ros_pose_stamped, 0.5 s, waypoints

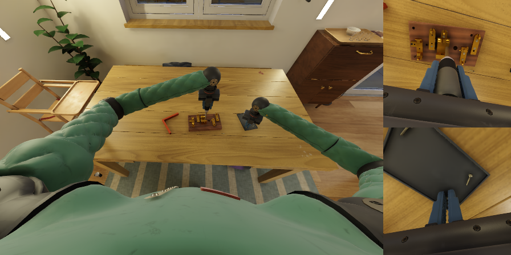R 643 -364 16, -1 0 -100, -43 -90 1, 6. L 657 -70 179, 0 -1 -100, 0 -100 1, 31. Camera 132 -1 763, 54 3 -84, 4 -100 0
right_pose: {position: {x: 0.6425, y: -0.3644, z: 0.0155}, orientation: {x: 0.975, y: -0.221, z: -0.004, w: 0.002}}
right_gripper: {position: 0.0060}
left_pose: {position: {x: 0.6573, y: -0.0697, z: 0.1793}, orientation: {x: 1.000, y: -0.001, z: 0.001, w: 0.003}}
left_gripper: {position: 0.0308}

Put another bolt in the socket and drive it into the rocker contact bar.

right_pose: {position: {x: 0.6530, y: -0.3739, z: 0.0167}, orientation: {x: 0.975, y: -0.221, z: -0.003, w: 0.003}}
right_gripper: {position: 0.0000}
left_pose: {position: {x: 0.6572, y: -0.0696, z: 0.1763}, orientation: {x: 1.000, y: -0.001, z: -0.001, w: 0.003}}
left_gripper: {position: 0.0208}
